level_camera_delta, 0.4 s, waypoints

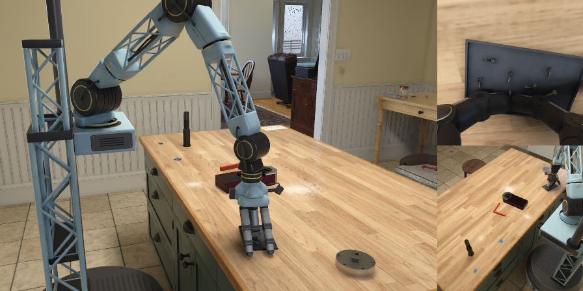R 97 593 1134, 0 100 0, 17 0 -98, 0, tips 0 -13 158, 30 115 165, 0 10 160, -30 116 164. Camera 1362, 0 26 96, 100 0 0

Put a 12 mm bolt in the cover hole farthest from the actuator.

R500492500t500501498i500499501m500497499r500498501
